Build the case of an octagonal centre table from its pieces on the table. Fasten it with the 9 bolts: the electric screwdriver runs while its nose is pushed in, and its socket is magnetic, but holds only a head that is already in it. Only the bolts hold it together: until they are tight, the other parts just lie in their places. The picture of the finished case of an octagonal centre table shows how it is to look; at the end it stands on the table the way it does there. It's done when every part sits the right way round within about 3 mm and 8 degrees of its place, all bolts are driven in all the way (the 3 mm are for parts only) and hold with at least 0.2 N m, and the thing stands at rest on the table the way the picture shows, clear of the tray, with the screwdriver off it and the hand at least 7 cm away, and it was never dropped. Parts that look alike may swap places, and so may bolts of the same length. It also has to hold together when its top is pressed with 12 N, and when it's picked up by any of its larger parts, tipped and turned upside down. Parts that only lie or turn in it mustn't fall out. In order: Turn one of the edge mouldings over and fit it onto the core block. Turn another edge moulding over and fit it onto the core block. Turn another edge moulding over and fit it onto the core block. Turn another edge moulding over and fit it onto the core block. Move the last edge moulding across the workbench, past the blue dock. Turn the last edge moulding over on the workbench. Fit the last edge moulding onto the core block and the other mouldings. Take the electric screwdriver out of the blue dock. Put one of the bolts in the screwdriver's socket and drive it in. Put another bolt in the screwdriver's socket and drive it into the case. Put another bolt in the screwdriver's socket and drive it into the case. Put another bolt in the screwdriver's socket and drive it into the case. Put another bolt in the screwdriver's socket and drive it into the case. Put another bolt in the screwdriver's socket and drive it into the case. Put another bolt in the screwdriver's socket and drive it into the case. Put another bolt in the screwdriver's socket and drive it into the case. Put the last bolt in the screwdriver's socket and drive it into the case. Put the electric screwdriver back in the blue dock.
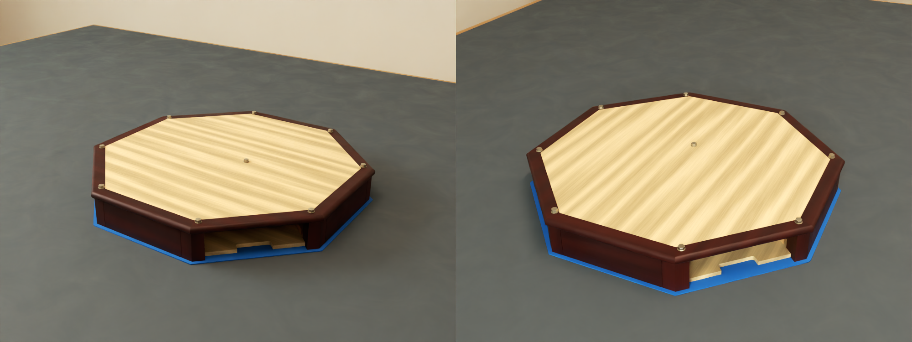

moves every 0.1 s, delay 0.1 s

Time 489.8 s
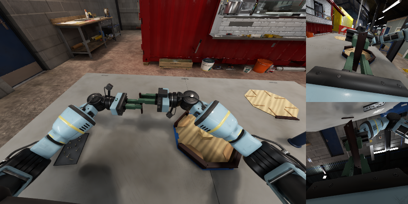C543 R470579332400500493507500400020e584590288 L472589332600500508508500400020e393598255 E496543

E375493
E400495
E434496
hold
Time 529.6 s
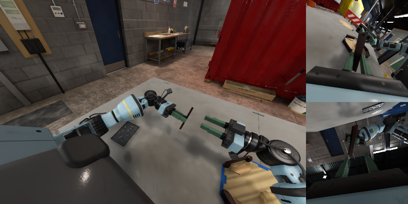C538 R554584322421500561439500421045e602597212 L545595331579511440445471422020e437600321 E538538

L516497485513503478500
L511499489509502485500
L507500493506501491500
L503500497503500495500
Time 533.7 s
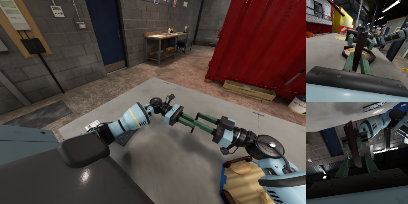C538 R548584327421500561439500421045e599597217 L550594325579500439439500421020e443606316 E538538

hold
R500501500500500500470
hold
hold
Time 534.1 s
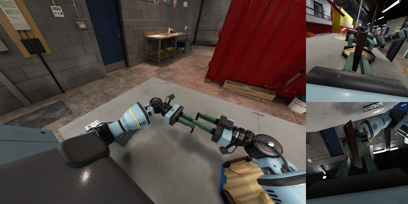C538 R548584327421500561439500421029e598597217 L550594325579500439439500421020e443606316 E538538

hold
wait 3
R499499499500500500492
hold
hold
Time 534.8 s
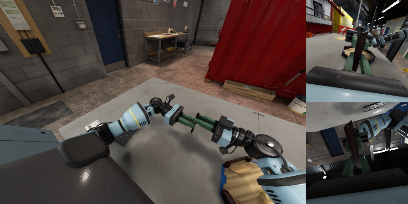C538 R548584327421500562438500421021e599597217 L550594325579500439439500421020e443606316 E538538

R500500500
hold
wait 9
E495501
E476503
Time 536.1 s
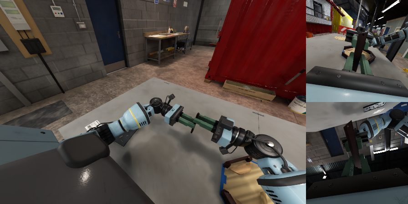C538 R548584327421500561439500421021e599597218 L550594325579500439439500421020e443606316 E538538

E445507
E411512
E384515
E370517
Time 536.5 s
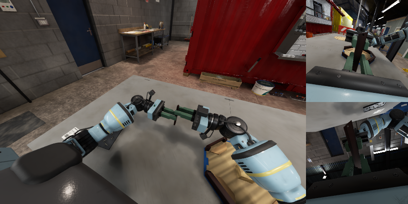C541 R514583337406500533467500406021e597596249 L517593336594500467467500406020e418605293 E519540

E372517
E388515
E417511
hold
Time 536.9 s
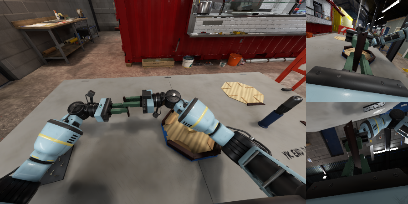C544 R460582329402500483517500402021e575595293 L462591330598500517517500402020e397603245 E490544

hold
hold
hold
hold
hold
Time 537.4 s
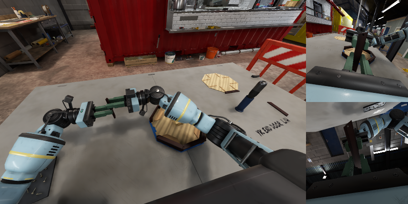C545 R452581326403500476524500403021e570595298 L455591327597500525525500403020e396603237 E486545

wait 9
L500500500500500500505
hold
L500500501500500500515
L500500501500500500503
L500500500
hold
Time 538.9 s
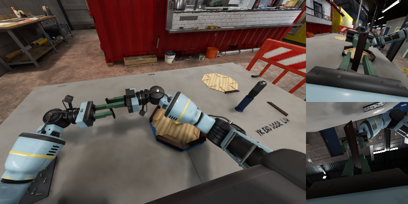C545 R452581326403500475525500403021e570595298 L455591327597500525525500403025e396603237 E486545

L500500500500500500510
hold
hold
hold
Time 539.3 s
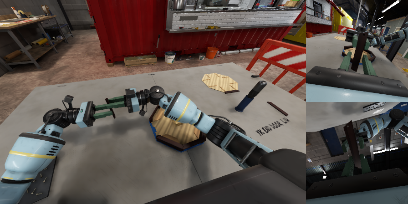C545 R452581326403500475525500403021e570595298 L455591327597500524524500403033e396603237 E486545

L500500499500500500507
R501500500 L498500499
R503499501500500499500 L495500499500500500504
R507498503497500497500 L491499498
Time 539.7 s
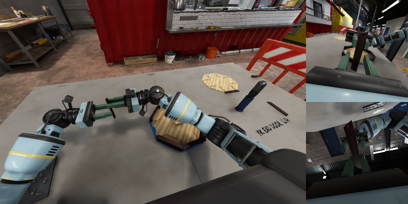C545 R453581326403500475525500403021e571594299 L454591327597500524524500403044e396603237 E486545

R511496505494501493500 L487499497
R516494509490502488500 L484498496500500502500
R521493512486503484500 L482495495499500504500
R525493514481504479500 L481491493499500508500
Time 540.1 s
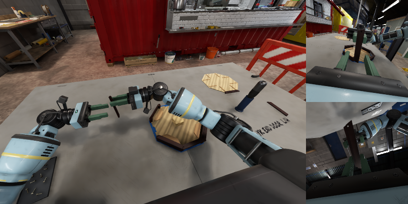C545 R459579329403511477521485403021e578585303 L448590325597502525525500403044e392601235 E486545

R528494516477506474500e523449518 L482488491499500512500
R530498518476509472500 L482484489499501516500
R533502520476512471500 L481481488499501520500
R534508521477515471500 L480481486498501523500
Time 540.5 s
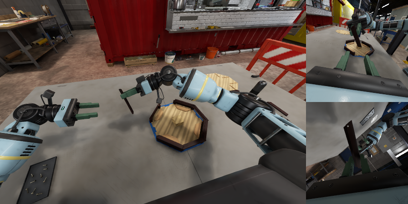C545 R471578336411540479497449414021e587564310 L440584321595522524524504403044e382590233 E486545

R533512521478517472500 L479480483498502524500
R532517520480520472500 L477482481498502524500
R531520518482522472500 L474484480498502524500
R529523517483524473500 L472487479497503524500
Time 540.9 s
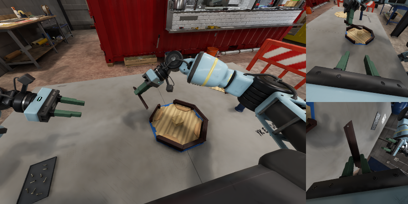C545 R486584346429569484451436441021e589551311 L430576313581555521519509402044e373575232 E486545

R527526516485526473500 L470489478497504524500
R525529514488527474500 L469491477497504523500
R523531512491529475500 L469492475497504523500
R521533511493530476500e482488503 L469494475496504524500
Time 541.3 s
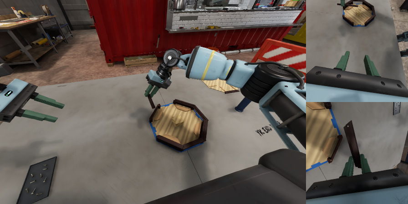C545 R498596352456590491412455483021e584544312 L417571303557581514510510401044e368563229 E486545

R519535510495531476500 L469495476496504524500e492474491
R516534509497529478500 L468497477496504523500e491472488
R513533507499524482500 L468499477495504522500e492474487
R509525505501519486500 L471497480496504520500e495477488
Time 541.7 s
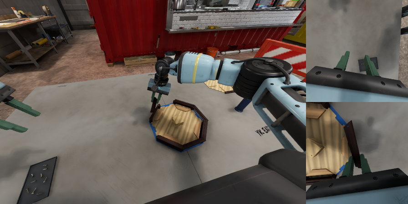C545 R506611356487599497404488527021e574543314 L403570292525597506501506400044e365552224 E486545

R506522502501514490500 L477499484496503516500e497483490
R503516501501509494500 L483500488497502512500
R502512500500504497500 L489501492498502508500e498493495
R500504500 L494500496499501505500
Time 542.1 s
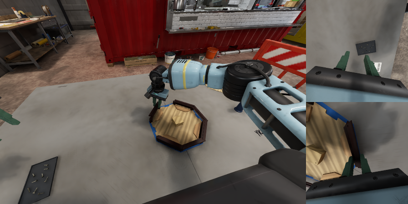C545 R509621358500600500410500544021e569546314 L394571286503600501496501400044e364547221 E486545

R500501500
hold
hold
hold
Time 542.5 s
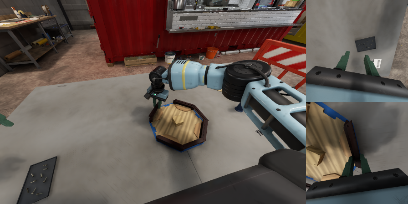C545 R509621358500600500410500544021e569545314 L393570285500600500496500400044e364546221 E486545

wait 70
R500501500
R500502500
R500504500
R500505500501501500500
R500505500
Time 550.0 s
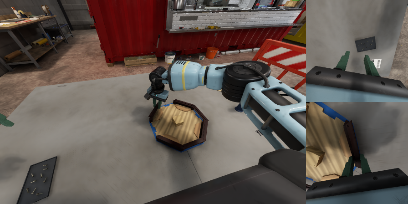C545 R509622358500600500410500544021e569546314 L393570285500600500496500400044e364546221 E486545

R500504500
R499503500
R499503500
R500502500
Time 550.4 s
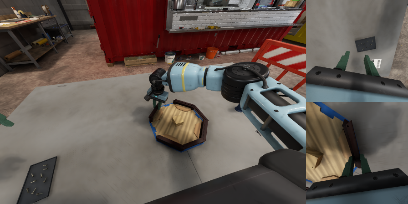C545 R508623358500600501411500545021e568547314 L393570285500600500496500400044e364546221 E486545

R500502500
R500502500
R500502499
hold
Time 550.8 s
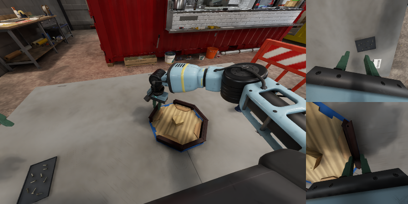C545 R508624358500600501411500545021e568547314 L393570285500600500496500400044e364546221 E486545

hold
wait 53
R500501500499500499504
hold
R500502500500500500515
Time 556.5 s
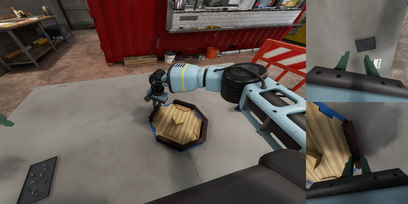C545 R509624358501600500411501545021e568547314 L393570285500600500496500400044e364546221 E486545

R500502500500500501490
R501500500500500500486
R500499500
R500499500500500500505
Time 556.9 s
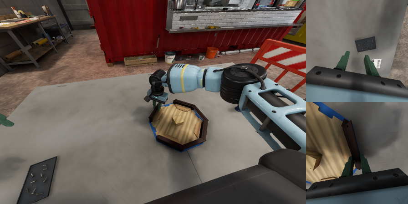C545 R509625357501600500411500545021e568547314 L393569285500600500496500400044e364546221 E486545

hold
R500499500500500500504
R500497500
R500494500500500500503
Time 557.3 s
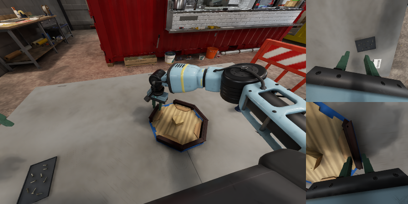C545 R509624357501600500411501545030e568547314 L393569285500600500496500400044e364546221 E486545

R500488500
R501482500
R501475500
R500471499
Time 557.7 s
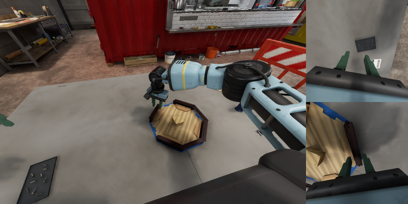C545 R509618357501600500411500545033e570543314 L393570285500600500496500400044e364546221 E486545

R499472499
R499475500e501484499
R500482500 Le500499499
R500488500e500493499
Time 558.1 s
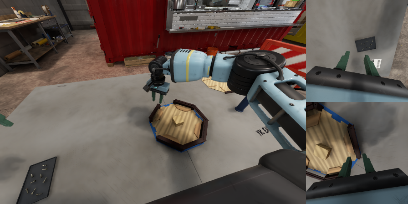C545 R509605356500600500411500545033e571534313 L393568285500600499495499400044e364545220 E486545

R499491502
hold
hold
hold
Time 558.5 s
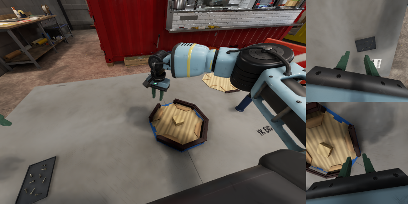C545 R509602357500600500411500545033e570534313 L393568285500600500496500400044e364545221 E486545

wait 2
B500499500
B500497500
B500495500
B501492500
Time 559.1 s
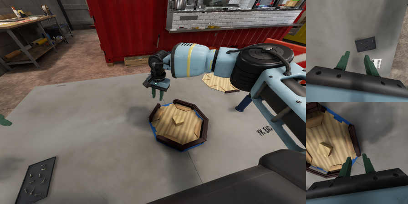C545 R509603357501600500411500545033e571535313 L393568285500600500495500400044e364545221 E486545

B501490500
B501488500
B501486500
B501484500
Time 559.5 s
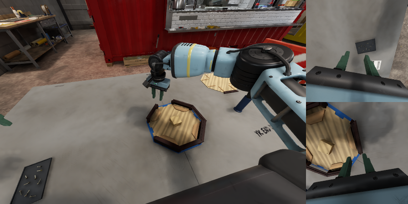C545 R509603357501600500411500545033e571535314 L393568285500600500496500400044e365545221 E486545

B501482500
B501481500
B502479500
B502476500
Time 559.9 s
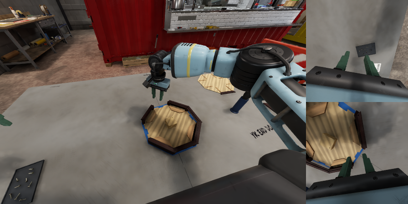C545 R509603357501600500411500545033e572535314 L393568285500600500496500400044e365545221 E486545

B502475500
B502473500
B502472500
B502470501
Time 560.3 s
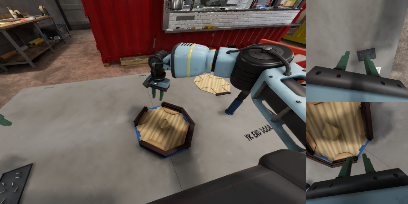C545 R509603357501600500411500545033e572535314 L393568285500600500496500400044e365545221 E486545

B502469501
B502467500
B503466500
B503465500
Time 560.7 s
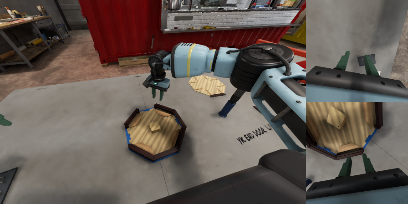C545 R509603357501600500411500545033e572535314 L393568285500600500496500400044e366545221 E486545

B503464500
B502464500
B502463500
B503462500
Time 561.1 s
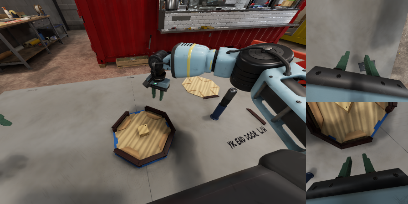C545 R509603357500600500411500545033e572535314 L393568285500600500496500400044e366545221 E486545

B503461500
B503461500
B503460500
B503460500
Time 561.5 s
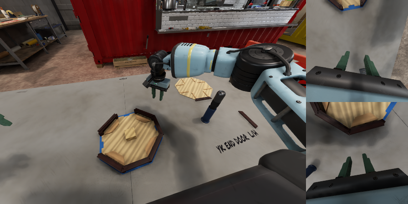C545 R509603357500600500411500545033e573535314 L393568285500600500496500400044e366545221 E486545

B503460500
B503461500
B503461501
B503461501
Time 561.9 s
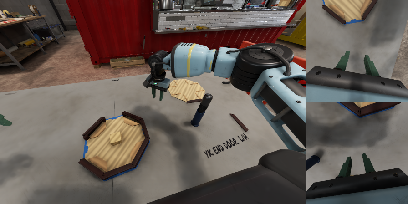C545 R509603357500600500411500545033e572535314 L393568285500600500496500400044e366545221 E486545

B503461500
B503462500
B502463500
B502463500
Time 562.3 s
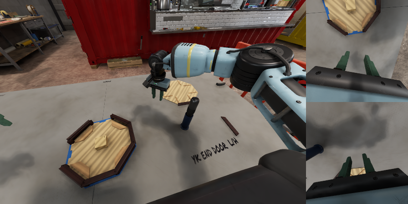C545 R509603357500600500411500545033e572535314 L393568285500600500496500400044e365545221 E486545

B503464500
B503465500
B502466500
B502468500
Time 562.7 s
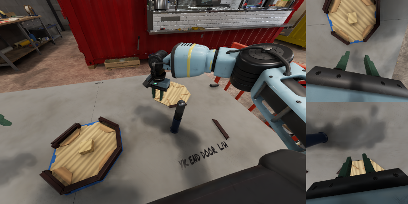C545 R509603357500600500411500545033e572535314 L393568285500600500496500400044e365545221 E486545

B502469500
B502470500
B503472500
B503473500
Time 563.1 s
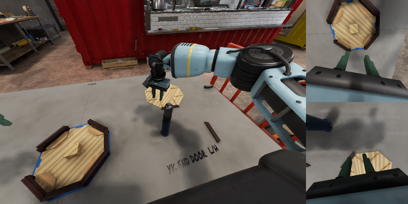C545 R509603357500600500411500545033e572535314 L393568285500600500496500400044e365545221 E486545

B502475501
B501477501
B501478500
B501480500
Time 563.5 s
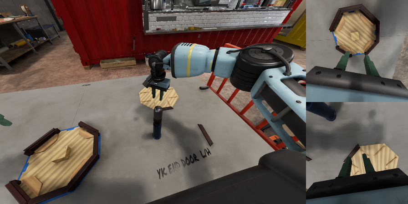C545 R509603357500600500411500545033e572535314 L393568285500600500496500400044e365545221 E486545

B502482500
B502484500
B501487500
B500489500
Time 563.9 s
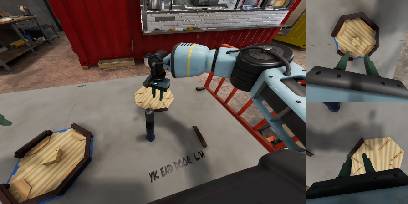C545 R509603357500600500411500545033e571535313 L393568285500600500496500400044e364545221 E486545

B500490500
B501492500
B501495500
B500497500
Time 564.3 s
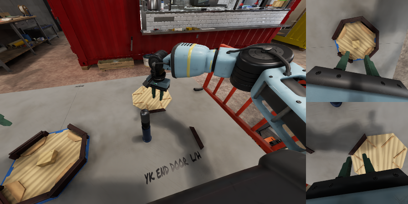C545 R509603357500600500411500545033e570535313 L393568285500600500496500400044e363545221 E486545

hold
hold
hold
hold
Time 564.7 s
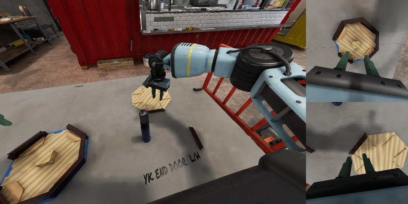C545 R509603357500600500411500545033e570535313 L393568285500600500496500400044e364545221 E486545

hold
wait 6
E496501
E478507
E449517
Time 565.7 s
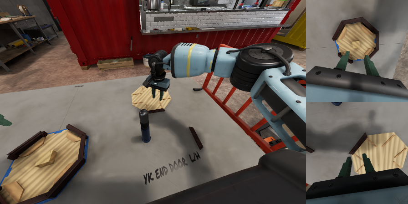C545 R507603357500600500410500544033e570534314 L393568284500600500497500400044e364545219 E485545

E421526
E408531
E416528
E444519
